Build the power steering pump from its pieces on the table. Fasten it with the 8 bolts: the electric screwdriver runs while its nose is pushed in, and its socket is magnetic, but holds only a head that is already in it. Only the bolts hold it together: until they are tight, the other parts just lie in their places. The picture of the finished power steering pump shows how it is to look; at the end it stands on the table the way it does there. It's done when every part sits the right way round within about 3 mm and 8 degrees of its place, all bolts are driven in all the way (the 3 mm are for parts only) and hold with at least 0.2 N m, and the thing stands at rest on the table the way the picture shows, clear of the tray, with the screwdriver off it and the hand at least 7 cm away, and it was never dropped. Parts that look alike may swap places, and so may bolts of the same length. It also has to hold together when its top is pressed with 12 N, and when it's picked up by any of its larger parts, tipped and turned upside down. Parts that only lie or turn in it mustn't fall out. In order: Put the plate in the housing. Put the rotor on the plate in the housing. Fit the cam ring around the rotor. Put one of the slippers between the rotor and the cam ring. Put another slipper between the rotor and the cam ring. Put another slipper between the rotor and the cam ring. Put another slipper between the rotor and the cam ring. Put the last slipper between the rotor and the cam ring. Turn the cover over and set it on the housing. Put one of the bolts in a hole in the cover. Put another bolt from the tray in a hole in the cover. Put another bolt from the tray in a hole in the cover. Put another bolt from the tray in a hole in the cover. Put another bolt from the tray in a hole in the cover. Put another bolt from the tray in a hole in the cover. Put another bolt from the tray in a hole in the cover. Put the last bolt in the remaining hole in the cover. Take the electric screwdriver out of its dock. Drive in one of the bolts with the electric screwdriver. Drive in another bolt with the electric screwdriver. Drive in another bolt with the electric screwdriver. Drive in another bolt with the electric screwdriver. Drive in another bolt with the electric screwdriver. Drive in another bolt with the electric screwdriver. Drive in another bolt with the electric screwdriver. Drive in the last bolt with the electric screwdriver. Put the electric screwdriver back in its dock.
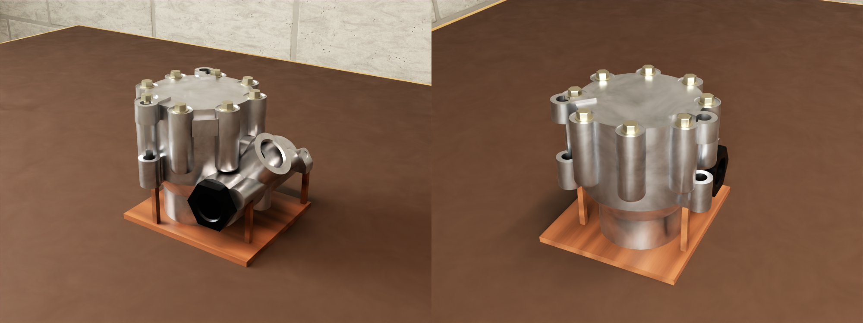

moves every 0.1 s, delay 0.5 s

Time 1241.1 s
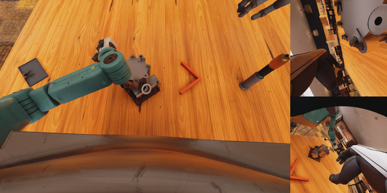C566 R584572353460590516409463482048t515516624i521578625m504579625e608562291 L455608347422556527472507404004t517467607i518439608m506457572e419591283 E503566

L457508502500485487500
L458509502501486487500
L458509502502486488500
L457509501503485488500
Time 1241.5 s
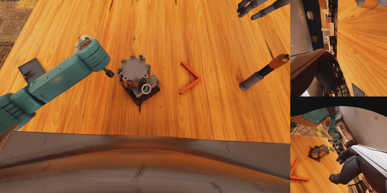C566 R584572353460590516409463482048t515516624i521578625m504579625e608562291 L437611347429570508495506400005t517467607i518438608m506457574e411591278 E503566

L456509501503485488500
L457510501504485488500
L457511501505485489500
L458512501505485489500e488495488
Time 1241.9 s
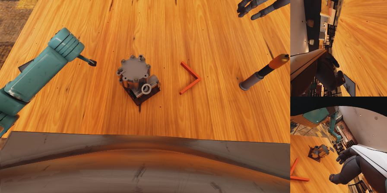C566 R584572353460590516409463482048t515516624i521578625m504579625e608562291 L420615347443582494518505402005t517467607i518438608m506457574e403589273 E503566

L457513501505485489500
L458514501506485489500
L458515499507485490500
L459516499508485491500
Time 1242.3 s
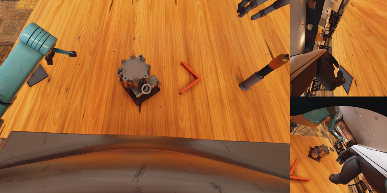C566 R584572353460590516409463482048t515516624i521578625m504579625e608562291 L402619347461591487539504408005t517467607i518438608m506457574e397587267 E503566

L460518499509486491500
L462520499509486491500
L465522498509486492500
L469523499508487494500
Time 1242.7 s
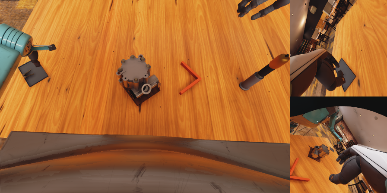C566 R584572353460590516409463482048t515516624i521578625m504579625e608562291 L385625348480597487559502419005t517467607i518438608m506457574e393586263 E503566

L474523499507489495500
L481520500506492496500
L487516500504494497500
L493510500502497499500
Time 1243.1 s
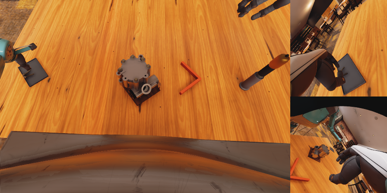C566 R584572353460590516409463482048t515516624i521578625m504579625e608562291 L368633347496600497575501434005t517467607i518438608m506457574e393586260 E503566

L498506500
L500503500
hold
hold
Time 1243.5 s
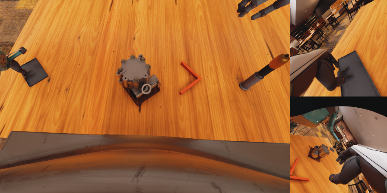C566 R584572353460590516409463482048t515516624i521578625m504579625e608562291 L357642347504600507585500447005t517467607i518438608m506457574e394588260 E503566

hold
hold
hold
hold
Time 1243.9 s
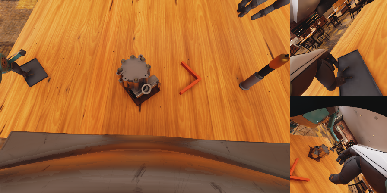C566 R584572353460590516409463482048t515516624i521578625m504579625e608562291 L356645348505600508586500449005t517467607i518438608m506457574e395588261 E503566

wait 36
L500501500
L500503500
L500506500500499500500
L500508500
L501509500
L500509500
L500507500
L500506499
